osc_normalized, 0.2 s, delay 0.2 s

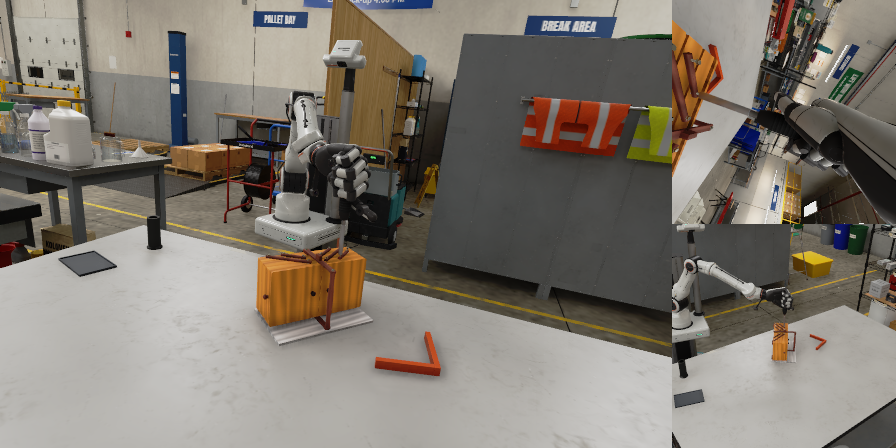R 660 615 310, 90 35 -27, -34 94 10, 0, tips 92 136 113, 31 50 89, 8 54 79, -17 57 81, -41 61 67. Base. Camera 1332 1049 503, -81 -51 -30, -56 82 10

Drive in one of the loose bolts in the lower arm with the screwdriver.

[-0.009, -0.005, -0.005, 0.000, 0.000, 0.000, 1.00, 0.000, 0.000, 0.000, 0.000, 0.000, 0.000, 0.000, 0.000, 0.000, 0.000, 0.000, 0.000, 0.000, 0.000, 0.000, 0.000, 0.000, 0.000]
